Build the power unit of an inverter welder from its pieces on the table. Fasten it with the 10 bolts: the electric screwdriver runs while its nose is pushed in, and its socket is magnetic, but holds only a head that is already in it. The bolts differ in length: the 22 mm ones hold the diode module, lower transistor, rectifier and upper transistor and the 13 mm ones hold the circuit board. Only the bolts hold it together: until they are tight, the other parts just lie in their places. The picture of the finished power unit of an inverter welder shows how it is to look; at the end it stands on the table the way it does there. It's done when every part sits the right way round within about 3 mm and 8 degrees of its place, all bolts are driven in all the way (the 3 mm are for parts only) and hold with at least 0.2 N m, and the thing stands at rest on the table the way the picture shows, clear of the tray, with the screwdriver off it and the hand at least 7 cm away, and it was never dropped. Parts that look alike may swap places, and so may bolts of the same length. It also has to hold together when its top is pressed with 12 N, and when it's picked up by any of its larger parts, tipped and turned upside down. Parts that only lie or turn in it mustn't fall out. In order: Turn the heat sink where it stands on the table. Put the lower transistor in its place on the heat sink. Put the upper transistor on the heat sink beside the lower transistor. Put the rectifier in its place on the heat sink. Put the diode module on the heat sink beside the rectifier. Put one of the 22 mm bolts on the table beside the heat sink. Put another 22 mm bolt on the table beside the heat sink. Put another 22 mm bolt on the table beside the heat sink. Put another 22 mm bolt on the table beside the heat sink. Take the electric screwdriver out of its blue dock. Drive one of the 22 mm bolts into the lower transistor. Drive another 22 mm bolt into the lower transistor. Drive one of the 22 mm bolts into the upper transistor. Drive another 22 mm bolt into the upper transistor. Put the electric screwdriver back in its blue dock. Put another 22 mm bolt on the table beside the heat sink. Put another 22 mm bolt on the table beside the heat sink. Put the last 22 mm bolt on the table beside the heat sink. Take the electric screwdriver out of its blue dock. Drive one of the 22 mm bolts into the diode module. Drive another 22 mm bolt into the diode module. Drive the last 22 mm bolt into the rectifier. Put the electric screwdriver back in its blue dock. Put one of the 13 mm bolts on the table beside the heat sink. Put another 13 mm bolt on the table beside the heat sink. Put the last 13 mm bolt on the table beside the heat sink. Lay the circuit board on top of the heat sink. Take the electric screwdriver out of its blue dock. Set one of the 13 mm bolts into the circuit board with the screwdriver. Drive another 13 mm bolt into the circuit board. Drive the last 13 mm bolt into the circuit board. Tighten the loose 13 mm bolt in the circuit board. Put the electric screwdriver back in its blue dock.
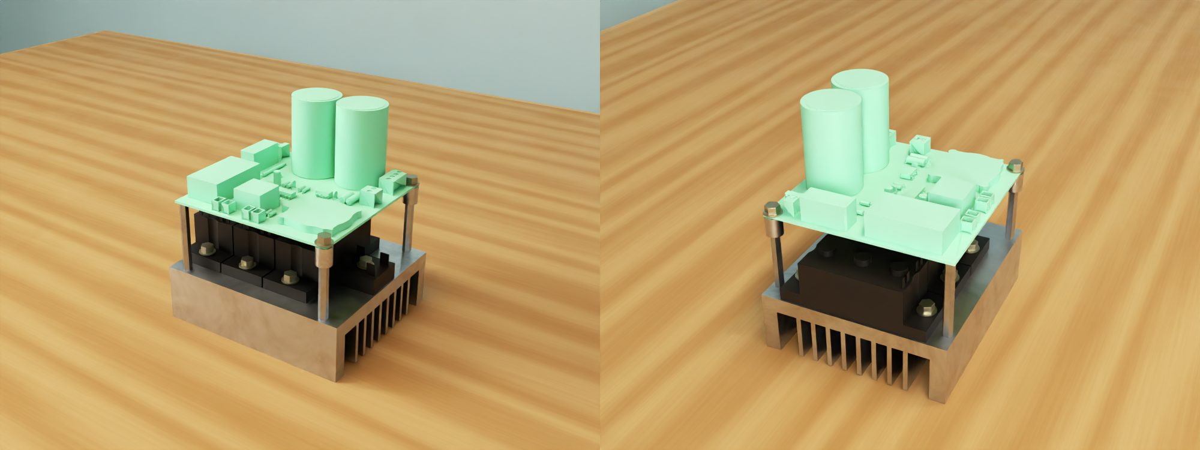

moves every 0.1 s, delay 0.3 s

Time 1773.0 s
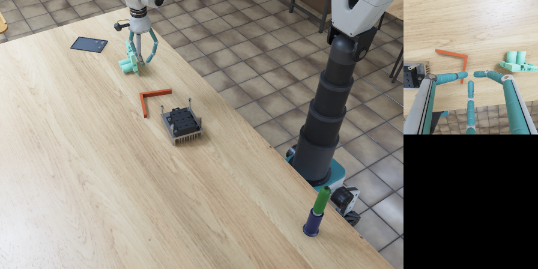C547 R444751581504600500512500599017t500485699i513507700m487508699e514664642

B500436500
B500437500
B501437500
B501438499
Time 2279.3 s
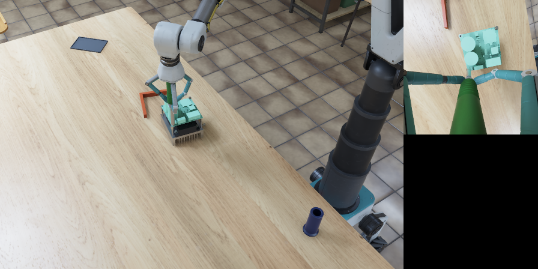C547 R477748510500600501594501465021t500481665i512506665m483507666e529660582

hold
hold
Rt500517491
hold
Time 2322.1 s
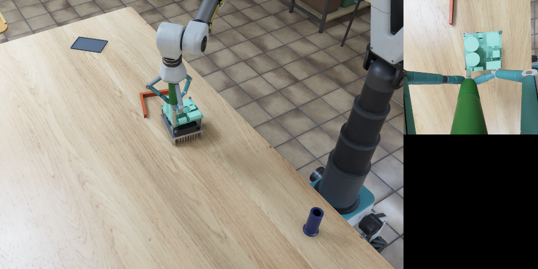C547 R479748510500600502598501480021t500481665i513506665m483507666e529659582

hold
hold
hold
hold
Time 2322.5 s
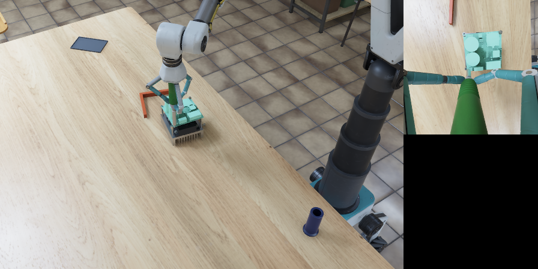C547 R479748510500600502598501480021t500481665i513506665m483507666e529659582

hold
Rm523486484
hold
hold
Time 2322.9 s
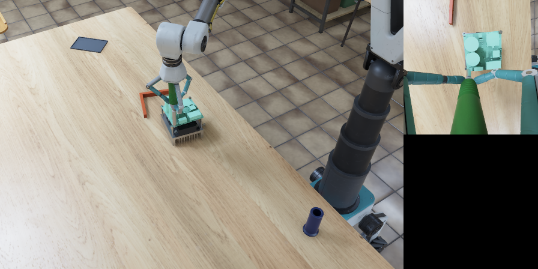C547 R479748510500600502598501480021t500481665i513506665m483507666e529659582

hold
hold
hold
hold
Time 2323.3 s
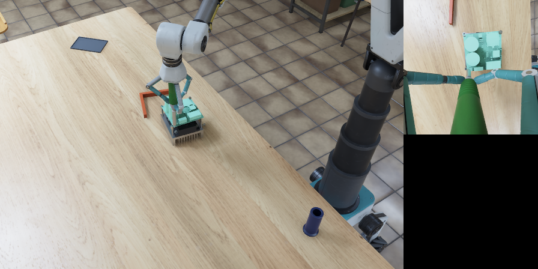C547 R479748510500600502598501480021t500481665i513506665m483507666e529659582

hold
hold
hold
hold
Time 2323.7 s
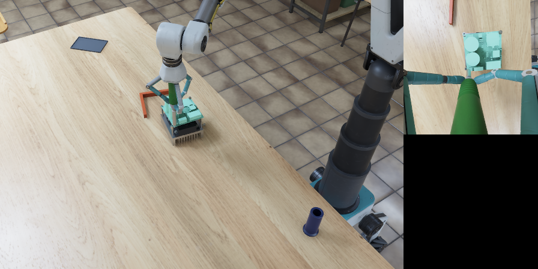C547 R479748510500600502598501480021t500481665i513506665m483507666e529659582

hold
hold
hold
hold
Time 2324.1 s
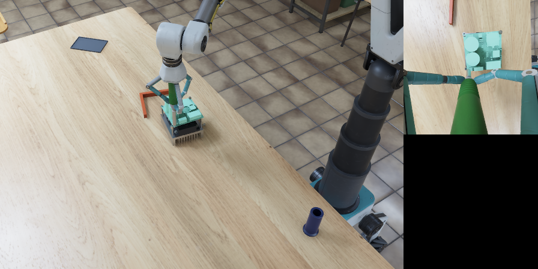C547 R479748510500600502598501480021t500481665i513506665m483507666e529659582

Ri485491487m523487484
hold
hold
hold
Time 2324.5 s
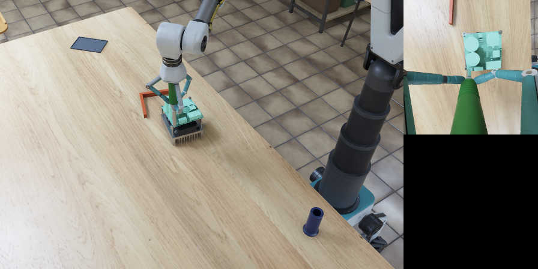C547 R479748510500600502598501480021t500481665i513506665m483507666e529659582

hold
hold
hold
hold
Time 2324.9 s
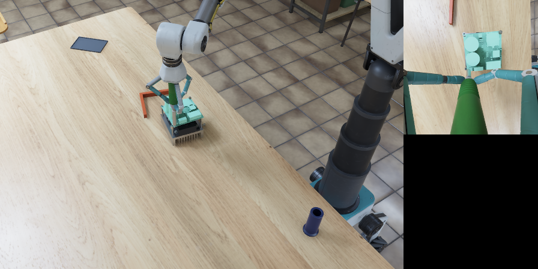C547 R479748510500600502598501480021t500481665i513506665m483507666e529659582

hold
hold
hold
hold
